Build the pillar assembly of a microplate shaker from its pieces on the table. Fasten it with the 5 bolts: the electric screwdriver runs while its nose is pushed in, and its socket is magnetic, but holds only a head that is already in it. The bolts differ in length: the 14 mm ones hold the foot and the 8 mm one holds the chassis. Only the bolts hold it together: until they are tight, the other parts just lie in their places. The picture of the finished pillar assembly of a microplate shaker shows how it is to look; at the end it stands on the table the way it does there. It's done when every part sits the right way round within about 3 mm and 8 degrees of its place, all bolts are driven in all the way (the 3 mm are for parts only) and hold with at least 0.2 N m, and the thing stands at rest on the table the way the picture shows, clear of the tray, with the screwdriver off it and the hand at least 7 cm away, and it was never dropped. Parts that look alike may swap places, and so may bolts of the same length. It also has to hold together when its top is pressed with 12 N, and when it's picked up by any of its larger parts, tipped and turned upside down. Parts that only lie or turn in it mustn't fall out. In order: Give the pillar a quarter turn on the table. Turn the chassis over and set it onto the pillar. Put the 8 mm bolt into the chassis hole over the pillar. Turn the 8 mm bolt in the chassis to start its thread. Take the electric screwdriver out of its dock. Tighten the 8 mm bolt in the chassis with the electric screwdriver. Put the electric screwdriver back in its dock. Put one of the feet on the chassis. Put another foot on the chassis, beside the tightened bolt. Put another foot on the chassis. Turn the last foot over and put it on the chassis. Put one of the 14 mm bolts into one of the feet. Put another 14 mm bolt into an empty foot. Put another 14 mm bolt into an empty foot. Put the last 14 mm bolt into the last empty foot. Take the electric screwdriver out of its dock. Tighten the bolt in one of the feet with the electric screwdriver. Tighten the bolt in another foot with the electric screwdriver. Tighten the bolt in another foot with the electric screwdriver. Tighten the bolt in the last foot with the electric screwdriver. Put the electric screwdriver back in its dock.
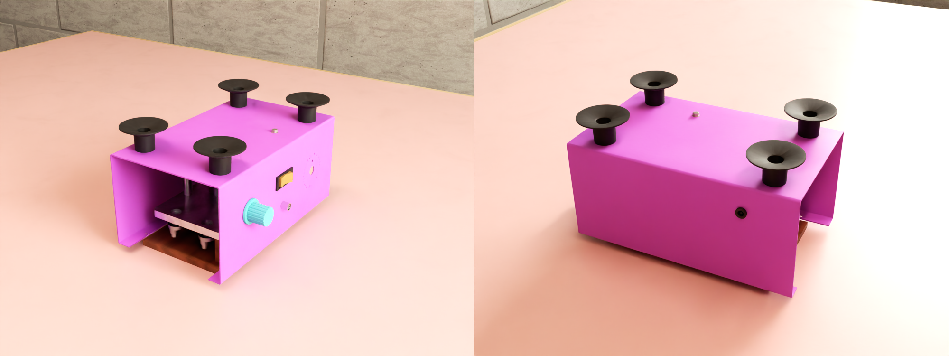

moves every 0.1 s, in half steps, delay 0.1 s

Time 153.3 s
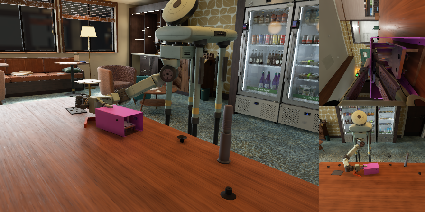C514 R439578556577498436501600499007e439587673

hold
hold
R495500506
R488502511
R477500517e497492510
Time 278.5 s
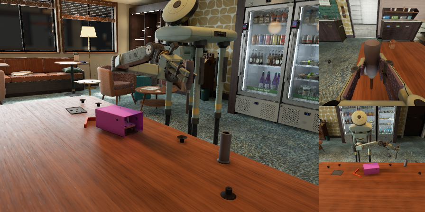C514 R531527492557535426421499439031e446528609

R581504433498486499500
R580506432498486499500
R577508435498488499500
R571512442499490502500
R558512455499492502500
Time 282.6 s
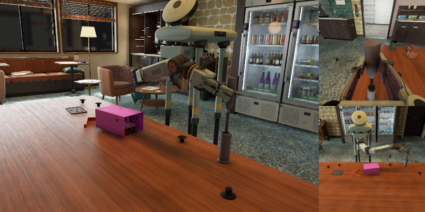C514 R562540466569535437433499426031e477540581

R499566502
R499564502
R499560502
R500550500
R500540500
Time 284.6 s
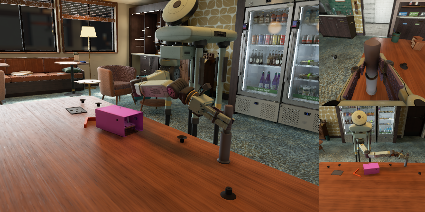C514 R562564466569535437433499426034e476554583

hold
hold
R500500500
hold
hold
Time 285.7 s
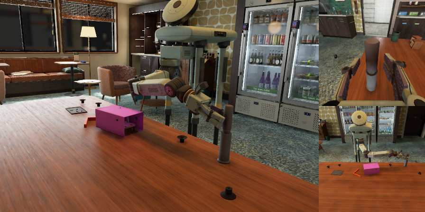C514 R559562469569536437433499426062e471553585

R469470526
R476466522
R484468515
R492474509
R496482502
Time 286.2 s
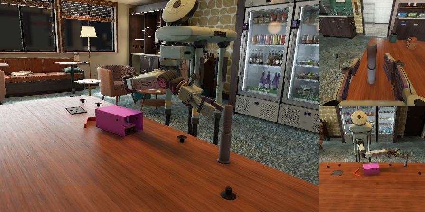C514 R552555475569535437433499426062e464550590

R500490500
hold
hold
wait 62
R499500502500500500495
R493498508503502503500
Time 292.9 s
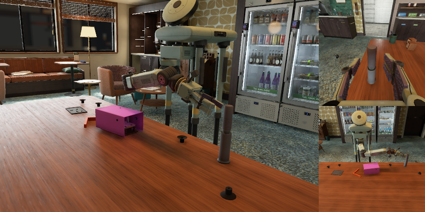C514 R552553475569536437433499426062e463549590

R487498515506506508500
R479500527514512515500
R473506537521516521500
R468514544530522526500
R467524545536526528500
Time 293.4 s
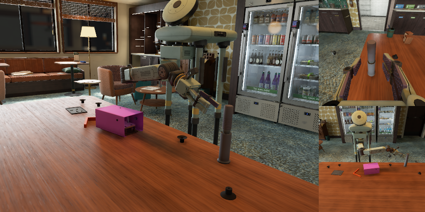C514 R548553481561547436428500431057e459538593

R468530546539526531500
R468532546541526530500
R470534548543528527500
R471538546544528525500
R471540546546528524500
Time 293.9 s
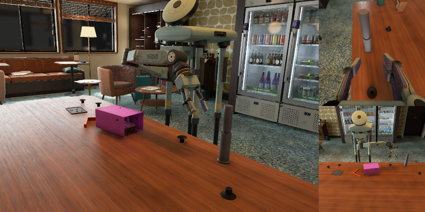C514 R539560493531579447413500450057e463516595

R471542546547526519500e539500470
R470548548548526518500
R472556547549526516500
R476558543544524514500
R480558538536520510500
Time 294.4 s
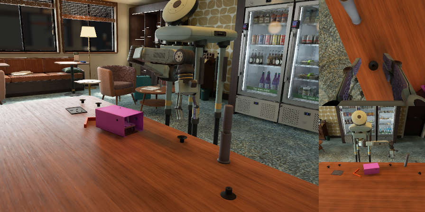C514 R531572505506598479404500474057e473514590

R485552529526514507500
R492542519517508504500
R495526509510504501500
R497510503
R500500503500500500500
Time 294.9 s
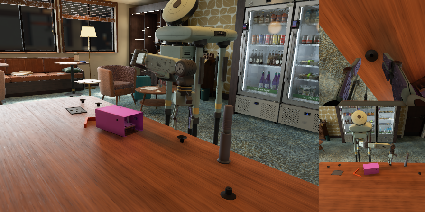C514 R527583511500600500401500485057e476519586

hold
hold
hold
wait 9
R500504500
R501512498
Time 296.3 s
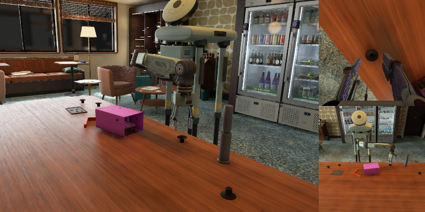C514 R527583512500600500401500485057e476519586

R501520498
R501528498
R501532498
R501532498
R500528500
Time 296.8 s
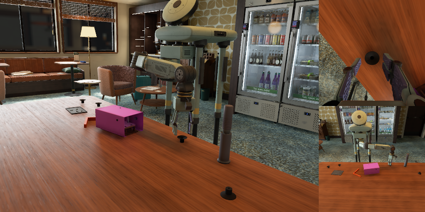C514 R528590511500600500401500485057e476521585

R500522500
R498514499
R500508500
R500504500
hold
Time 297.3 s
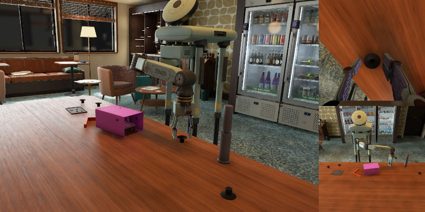C514 R528594511500600500401500485057e476524585

hold
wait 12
R500500500500500500483
hold
hold
hold
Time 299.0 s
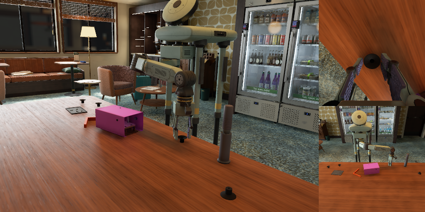C514 R528594511500600500401500485044e476524585

hold
hold
R500500500500500500495
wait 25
R499498502
R495488503
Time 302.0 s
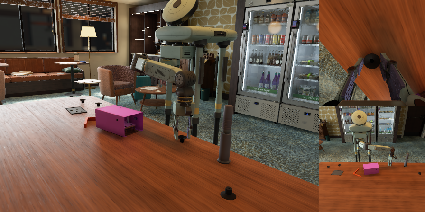C514 R528594511500600500401500485043e476524585

R488472508
R477456514
R465444520
R452438525
R441434531
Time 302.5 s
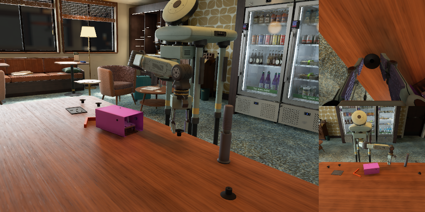C514 R523586514500600499401500485043e472519588

R433438535
R428442538
R425452541e447496549
R421454543e443510551
R418460543
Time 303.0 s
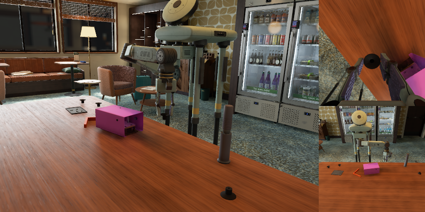C514 R506570523500600499401500485043e459512601

R420464544
R418472546
R421482543
R426494540
R440506533
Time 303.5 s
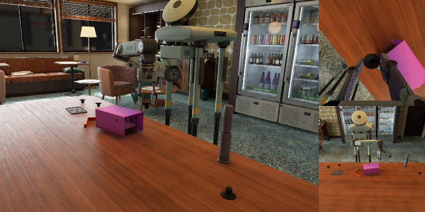C514 R485562535500600499401500485043e447511617

R455514525
R471516515
R485512508
R495504503499500502500
hold
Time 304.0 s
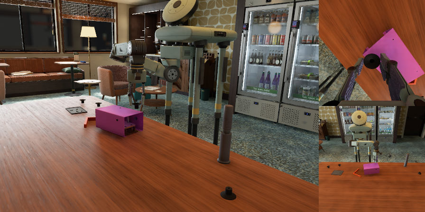C514 R474565541500600500401500485043e442512625

hold
hold
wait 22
R500502500
R500504500
R500506500
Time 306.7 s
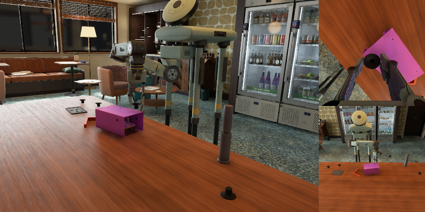C514 R474565541499600499401499485043e441512625

R502508501
R502510501
R500510500
R500510500
R500508500
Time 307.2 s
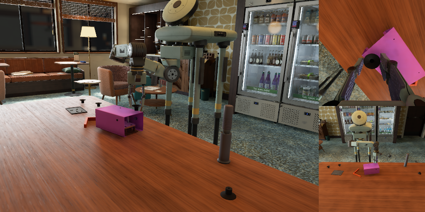C514 R474567541499600499401499485043e441513625

R500506500
R500504500
hold
hold
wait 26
R500500500501500498500
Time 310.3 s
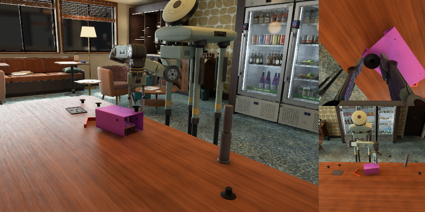C514 R474568541499600499401499485043e441514625

R500500500503500500500
R500500500503500500500
hold
hold
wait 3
R500500500500500500515
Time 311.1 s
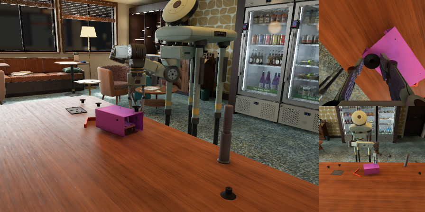C514 R474568541500600501401500485043e441514624

R500500500500500500510
hold
hold
hold
R500498500
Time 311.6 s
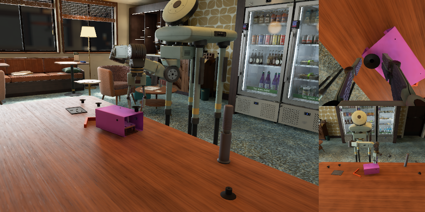C514 R474568541500600501401500485054e441514624

R500492500
R500486500
R500482500
R500482500
R500482500
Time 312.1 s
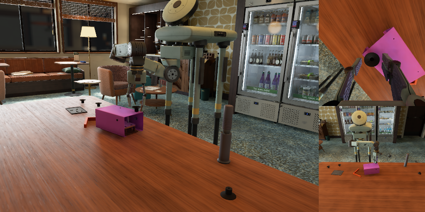C514 R474565541500600501401500485054e442513624

R500484500
R500488500
R500494500
hold
hold
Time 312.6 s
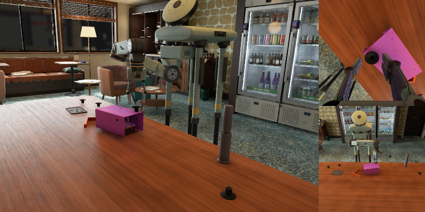C514 R474562541500600501401500485054e442511624

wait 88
R499498504500500500504
R493494515500504500500
R482490530500510500500
R470488548500518500500
R460490565500526500500
R452494577500534500500
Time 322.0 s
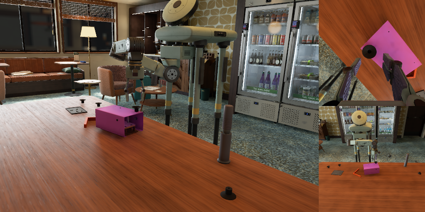C514 R471561547500600501400500492058e440510631

R445498585500542500500
R443502588501544498500e480498599
R442506592501546498500
R446508591501546498500e482524595
R445508592503548500500e484532595
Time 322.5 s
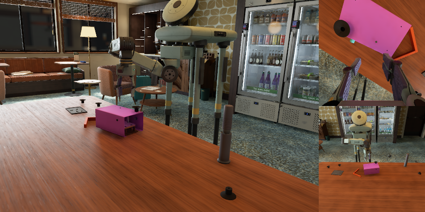C514 R457560569500600500404500527058e435508656

R443510591503548500500
R443512591502548501500
R444512589500548500500
R444514589500548500500
R444516586501548498500
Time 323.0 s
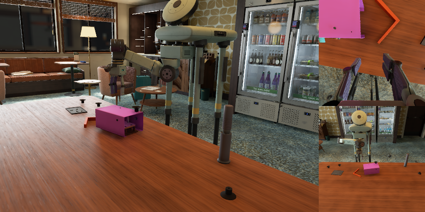C514 R443563593500600500425500566058e435512682

R443516588503548500500
R443516591503548500500
R443516591502548501500e536512578
R444518589500548500500
R443520591500548500500
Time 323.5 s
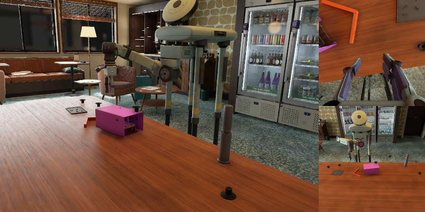C514 R429567616500600500459500591058e443514705

R445520592502548501500
R446522591502546501500
R446524588502544501500
R444526586500544500500
R443530588500544500500
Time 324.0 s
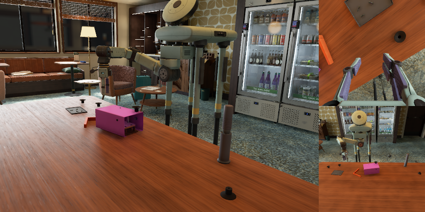C514 R414573639500600500500500600058e454517721

R445532585502540501500
R455534574502532501500
R465532559502524501500
R475530544502516501500
R482524530502510501500
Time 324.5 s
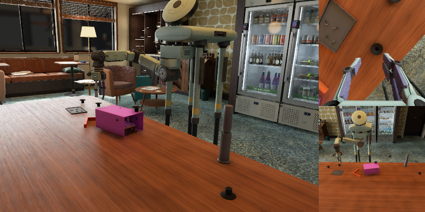C514 R402581660500600500532500595058e460521729

hold
hold
hold
R500500500
hold
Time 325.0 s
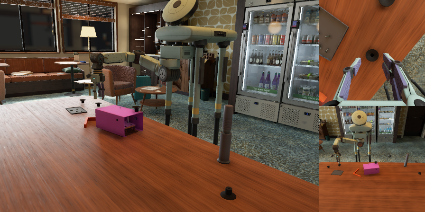C514 R400584664500600500537500593058e461523730

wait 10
R500504500
R499512502
R499522502
R499530502e496522502
R499532502
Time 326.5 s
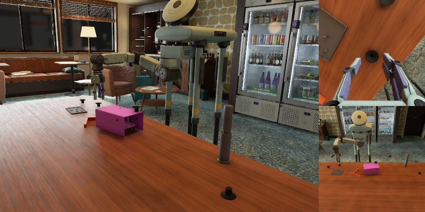C514 R399586664500600500536500593058e461524730

R499530502
R499524502
R500518500
R500512500
hold
